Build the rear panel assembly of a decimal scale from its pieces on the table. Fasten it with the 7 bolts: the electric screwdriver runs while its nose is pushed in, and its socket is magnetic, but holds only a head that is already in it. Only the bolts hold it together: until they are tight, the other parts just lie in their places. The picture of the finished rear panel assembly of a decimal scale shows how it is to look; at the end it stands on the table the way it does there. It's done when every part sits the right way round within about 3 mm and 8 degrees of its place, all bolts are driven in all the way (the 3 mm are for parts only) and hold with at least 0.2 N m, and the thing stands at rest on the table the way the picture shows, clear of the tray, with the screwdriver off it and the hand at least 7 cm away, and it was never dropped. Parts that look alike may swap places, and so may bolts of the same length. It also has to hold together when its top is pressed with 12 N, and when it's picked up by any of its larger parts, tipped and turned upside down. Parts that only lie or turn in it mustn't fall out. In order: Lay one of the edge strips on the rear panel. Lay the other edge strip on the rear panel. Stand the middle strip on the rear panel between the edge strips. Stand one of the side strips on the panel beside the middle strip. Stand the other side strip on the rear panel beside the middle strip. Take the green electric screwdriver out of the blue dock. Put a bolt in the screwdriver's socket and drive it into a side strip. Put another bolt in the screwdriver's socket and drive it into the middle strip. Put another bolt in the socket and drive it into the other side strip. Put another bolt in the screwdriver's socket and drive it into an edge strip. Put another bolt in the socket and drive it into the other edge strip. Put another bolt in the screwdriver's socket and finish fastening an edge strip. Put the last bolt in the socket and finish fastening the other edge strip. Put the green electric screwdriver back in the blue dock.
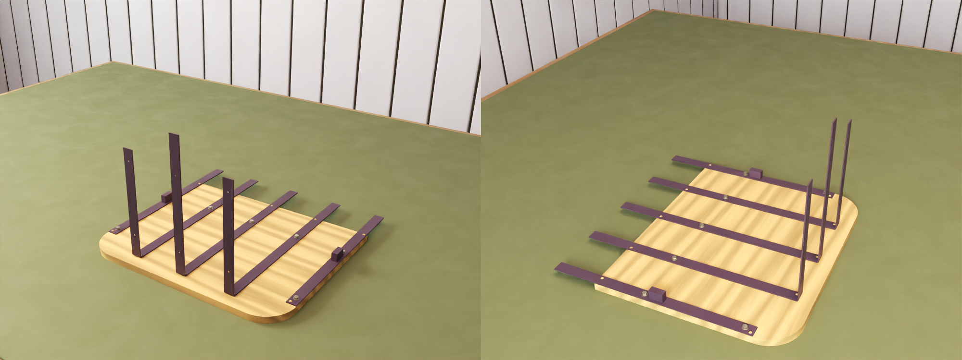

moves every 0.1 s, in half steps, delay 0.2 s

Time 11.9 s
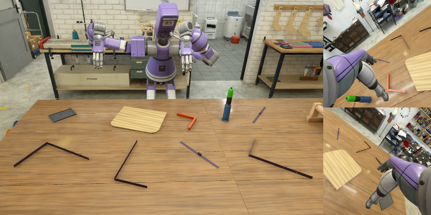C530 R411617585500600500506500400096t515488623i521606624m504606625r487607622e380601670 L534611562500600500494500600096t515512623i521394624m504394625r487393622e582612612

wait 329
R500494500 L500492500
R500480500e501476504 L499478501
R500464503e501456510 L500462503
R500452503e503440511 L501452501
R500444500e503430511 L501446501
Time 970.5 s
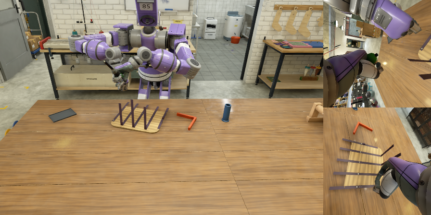C530 R442650562474594522567534434000t518540606i519551608m507545564r490543556e371590601 L448625517478578441595504470000t535435602i520461566m506462566r490464560e545612557

R520512500501524496500 L530496508532488516500r499492494
R521510499501522496500 L531492506532488516500
R521516502503522494500 L530498508532488516500
R521516499503524494500 L528496506532490516500
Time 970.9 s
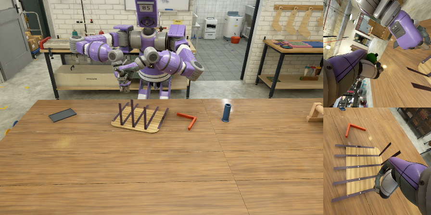C530 R447653562483594528556533424000t518540606i519551608m507545564r490543556e373591598 L454624520473587459596522482000t535435602i520461566m506462566r490464560e550616559

R521516499501524496500 L530498508534490515500
R523516498500524497500 L530498508534490512500
R523518498500526497500 L530500508534490512500e525506515
R524518496499526496500 L530500508535492513500
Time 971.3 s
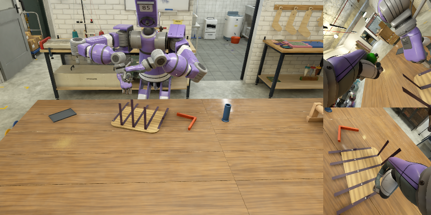C530 R452656562491594532543533416000t518540606i519551608m507545564r490543556e375594595 L460624522465591479594535497000t535435602i520461566m506462566r490464560e555619562

R523516495499526496500 L530502508534494512500
R524516496499526499500 L531502509535494510500i500492491
R524514493497524500500 L531500509535494510500
R524516493497526500500 L531502509537494509500r499492493
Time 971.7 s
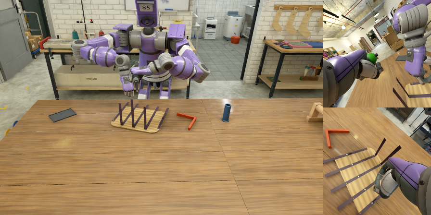C530 R458660561500594533526532409000t518540606i519551608m507545564r490543556e378597592 L466624525457590501590543513000t535435602i520461566m506462566r490464560e560621565

R526518492497526500500 L531504509537496509500m500492494
R527516491494526500500 L528506509535496508500
R527516491493526501500e533510474 L528506509535498508500
R526516489494526503500 L528506509537500506500i501492491e514508512
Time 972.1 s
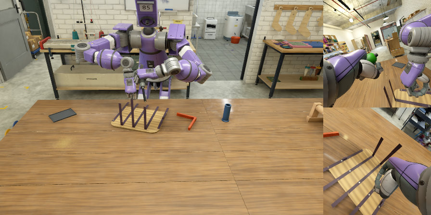C530 R463663559506595530509530405000t518540606i519551608m507545564r490543556e384600588 L472624528450583523585544528000t535435602i520461566m506462566r490464560e564624568

R526516486494526503500 L527506510537500506500r499492494
R526514486493526504500 L527506510537502506500
R524516488493526507500 L525512509537504506500
R526516486493526507500 L524510510537504506500
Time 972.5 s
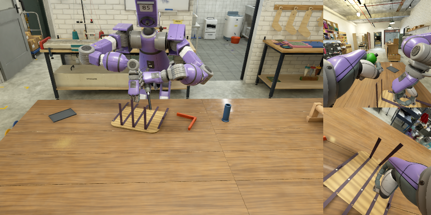C530 R469667557510596525489526404000t518540606i519551608m507545564r490543556e391603582 L477625531445571544583539541000t535435602i520461566m506462566r490464560e567626571

R526516486491526506500 L522512512538504505500
R524516485490524507500 L521512510537504503500
R524518485491524508500 L521512510535506505500
R526520486491524508500 L524514510535506505500m499492494
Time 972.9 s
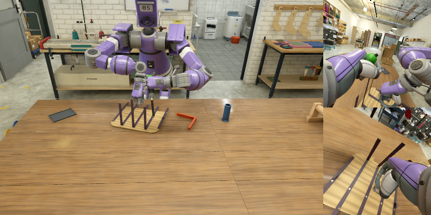C530 R474670553510598517470519407000t518540606i519551608m507545564r490543556e401606577 L483627533444553563582530548000t535435602i520461566m506462566r490464560e567629573

R526520483490524507500 L524518510535506505500
R526520483490526507500e558514488 L522520512537506503500r500492494e503510509
R526524483491526508500 L521524513537506503500
R526528483491524508500 L522526512535506505500
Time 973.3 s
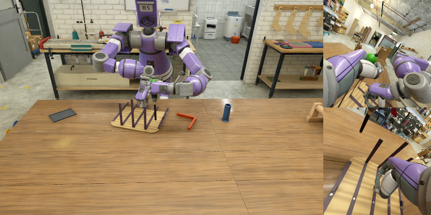C530 R480674549507599509452511413000t518540606i519551608m507545564r490543556e412611574 L488629536445531577583519552000t535435602i520461566m505462566r490464560e567632575

R529536484493524507500 L522536515535506505500i502492491
R527544485491524506500 L521542513532506505500m500493493
R521548488491520506500e548548512 L517548512525504503500
R514548492496512504500e531554520 L510546507516502502500
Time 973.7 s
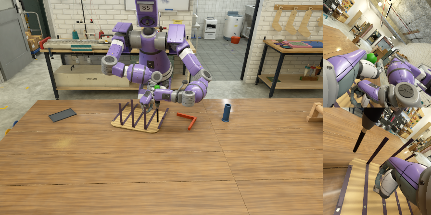C530 R485681545502600503437504423000t518540606i519551608m507545564r490543556e425615573 L492635539447507585585508552000t535435602i520461566m505462566r491464560e567636577

R507534496 L504532504506502500500m500492493
R501514499 L501514501
R500502500497500500500 Li500492492
hold
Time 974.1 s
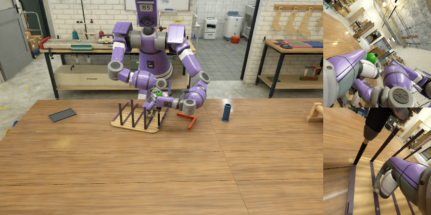C530 R488690544500600501431500428000t518540606i519551608m507545564r490543556e433624576 L495643540449497586586504551000t535435602i521461566m505462566r491464560e565640580

Lm501492494
hold
hold
Li501492491r499492493
hold
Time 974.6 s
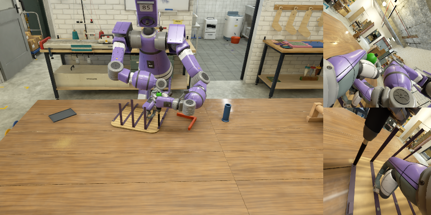C530 R488690544500600500431500428000t518540606i519551608m507545564r490543556e433625576 L495643540449497586586504551000t535435602i520461566m506462566r491464560e564640579

hold
Lm499493493r499492494
hold
hold
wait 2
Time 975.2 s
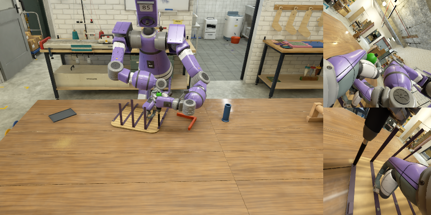C530 R488690544500600500431500428000t518540606i519551608m507545564r490543556e433624576 L495643540449498586586504551000t535435602i520461566m505462566r490464560e565640579

hold
Lm500492494
hold
hold
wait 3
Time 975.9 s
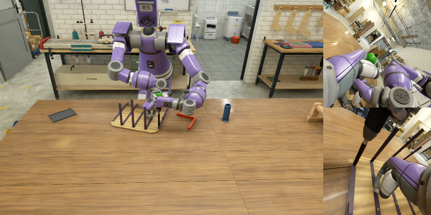C530 R488690544500600500431500428000t518540606i519551608m507545564r490543556e433624576 L495643540449498586586504551000t535435602i520461566m505462566r490464560e565640579

hold
hold
hold
hold
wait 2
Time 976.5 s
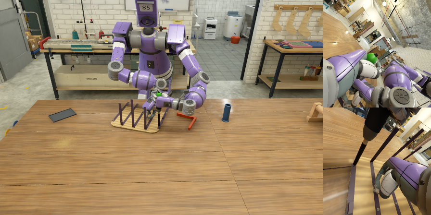C530 R488690544500600500431500428000t518540606i519551608m507545564r490543556e433624576 L495643540449498586586504551000t535435602i520461566m505462566r490464560e565640579

L499502499497500500500
L497508497
L496508499
hold
L500500500
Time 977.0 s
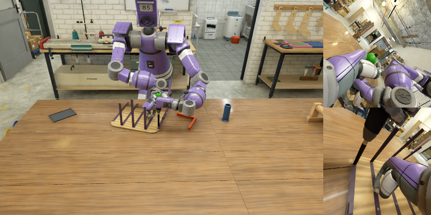C530 R488690544500600500431500428000t518540606i519551608m507545564r490543556e433624576 L494644540449498586586504551000t535435602i520461566m505462566r490464560e564640579

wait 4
Lr499492495
hold
hold
hold
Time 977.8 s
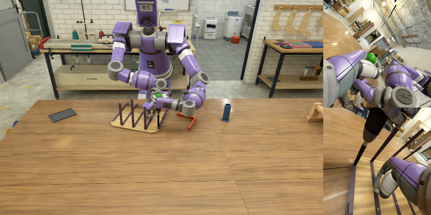C530 R488690544500600500431500428000t518540606i519551608m507545564r490543556e433624576 L494644540449498586586504551000t535435602i520461566m505462566r490464560e563640579

hold
Lm501493493r500492494
hold
hold
hold
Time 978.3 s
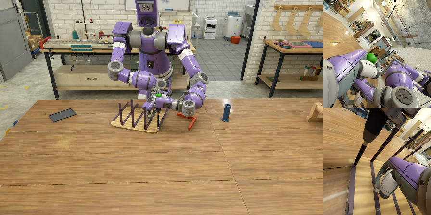C530 R488690544500600500431500428000t518540606i519551608m507545564r490543556e433624576 L494644540449498586586504551000t535435602i520461566m506462566r490464560e563640579

hold
Lm500493493
hold
hold
Lm499492493
hold
Lr499493494
hold
hold
Lm500492494
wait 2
L501502501
L503504503
hold
L500504500
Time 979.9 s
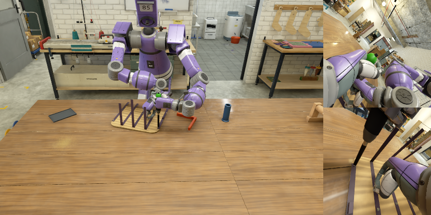C530 R488690544500600500431500428000t518540606i519551608m507545564r490543556e433624576 L494644540449498586586504551000t535435602i520461566m505462566r490464560e563640579

L500506500
hold
L501506499
hold
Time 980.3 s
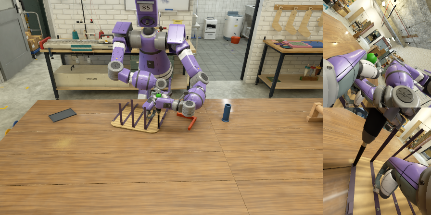C530 R488689544500600500431500428000t518540606i519551608m507545564r490543556e433624576 L494645540449499586586505551000t535435602i520461566m505462566r490464560e563640579

hold
L500504500
hold
hold
hold
Lm500493493
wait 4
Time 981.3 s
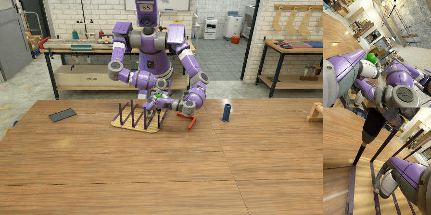C530 R488689544500600500431500428000t518540606i519551608m507545564r490543556e433624576 L494645540449499586586505551000t535435602i520461566m505462566r490464560e564640579

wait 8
L500504500
L500502500
L499500501
L500502503m500492494
hold
L501502501
L501502501
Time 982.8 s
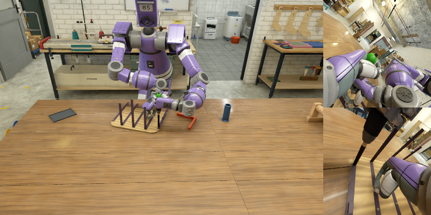C530 R488690544500600500431500428000t518540606i519551608m507545564r490543556e433624576 L494645541449499586586505551000t535435602i520461566m506462566r490464560e564640579

hold
L500502503
L500502503
L501502501
L501500499
hold
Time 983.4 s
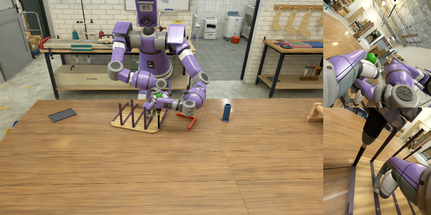C530 R488690544500600500431500428000t518540606i519551608m507545564r490543556e433624576 L494645541449499586586505551000t535435602i520461566m506462566r490464560e564640580

L499498499
hold
hold
hold
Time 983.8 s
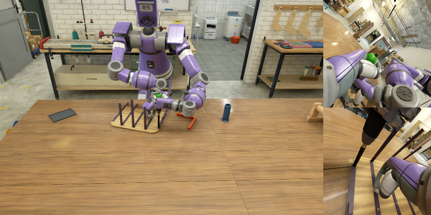C530 R488689544500600500431500428000t518540606i519551608m507545564r490543556e433624576 L494645541449498586586505551000t535435602i520461566m506462566r490464560e564641580

hold
hold
hold
hold
Lm500493493
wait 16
L500500500m499492494
L500504500
L500506500
L500506500
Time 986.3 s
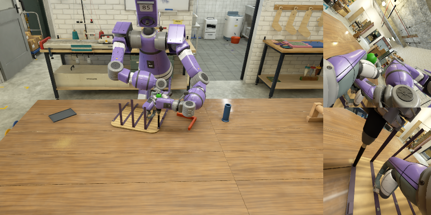C530 R488690544500600500431500428000t518540606i519551608m507545564r490543556e433624576 L494645541449498586586505551000t535435602i520461566m505462566r490464560e564641580

L500506500m500492494
L500508500
L500508500
hold
L500506500
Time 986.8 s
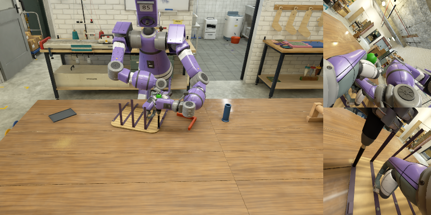C530 R488689544500600500431500428000t518540606i519551608m507545564r490543556e433624576 L494646541449499586586505551000t535435602i520461566m505462566r490464560e563641580

L500508500
hold
Lm500493493
L500506500503500500500
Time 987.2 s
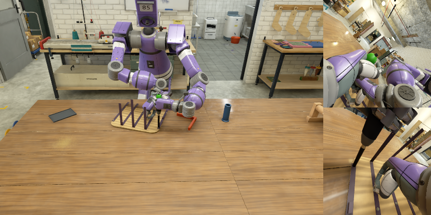C530 R488689544500600500431500428000t518540606i519551608m507545564r490543556e433624576 L494647541449499586586505551000t535435602i520461566m505462566r490464560e563641580

hold
L500508500
hold
L500508500
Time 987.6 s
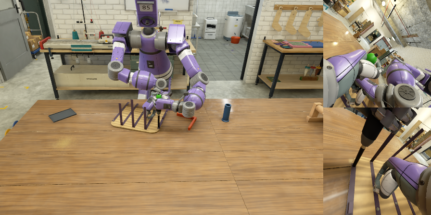C530 R488690544500600500431500428000t518540606i519551608m507545564r490543556e433624576 L494647541449499586586505551000t535435602i520461566m505462566r490464560e563641580

hold
L500508500
hold
L500508500
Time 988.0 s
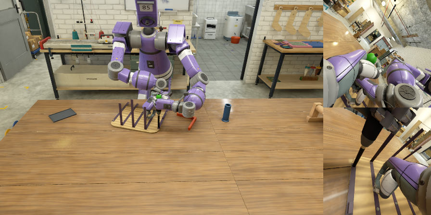C530 R488689544500600500431500428000t518540606i519551608m507545564r490543556e433624576 L494647541449499586586505551000t535435602i520461566m505462566r490464560e563641580

Lm500492494
L500510500
hold
hold
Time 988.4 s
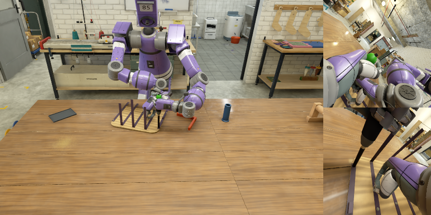C530 R488689544500600500431500428000t518540606i519551608m507545564r490543556e433624576 L494647541449499586586505551000t535435602i520461566m505462566r490464560e563641580

hold
hold
L500510500
hold
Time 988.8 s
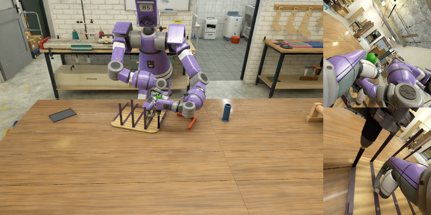C530 R488689544500600500431500428000t518540606i519551608m507545564r490543556e433624576 L494647541449499586586505551000t535435602i520461566m506462566r490464560e563641580

Lm500493493
hold
hold
hold
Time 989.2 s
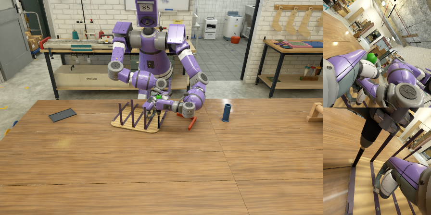C530 R488689544500600500431500428000t518540606i519551608m507545564r490543556e433624576 L494648541449499586586505551000t535435602i520461566m506462566r490464560e563641580

hold
hold
hold
hold
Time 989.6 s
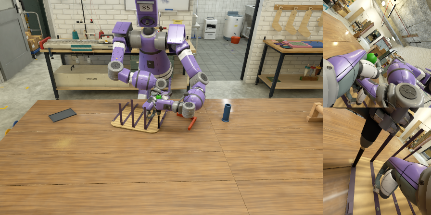C530 R488689544500600500431500428000t518540606i519551608m507545564r490543556e433624576 L494648541449499586586505551000t535435602i520461566m506462566r490464560e563641580

hold
Lr499492494
hold
hold
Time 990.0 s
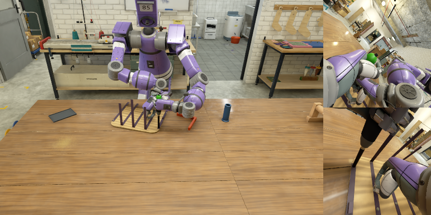C530 R488689544500600500431500428000t518540606i519551608m507545564r490543556e433624576 L494648541449499586586505551000t535435602i520461566m506462566r490464560e563641580

hold
hold
hold
hold
